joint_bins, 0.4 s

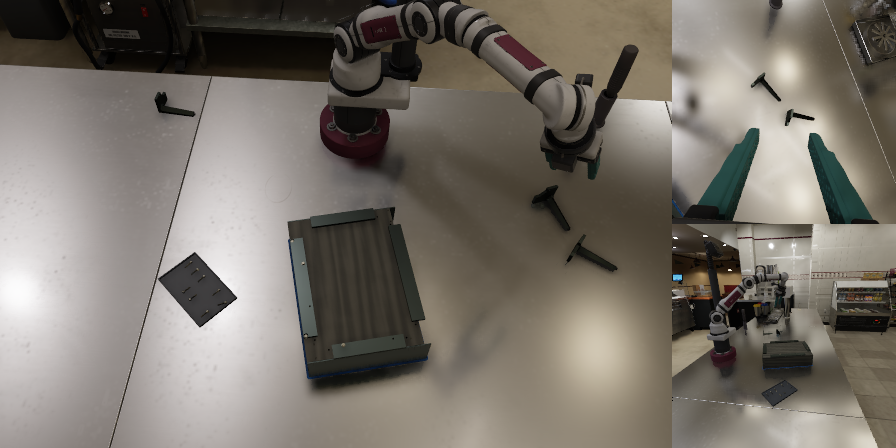R joints -36 42 46 -10 115 23, 331 385 317, -30 36 -88, 43 88 21, 52. Camera 981 36 1108, -54 -5 -84, -8 100 0

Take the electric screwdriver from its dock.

89 126 116 100 133 115 165
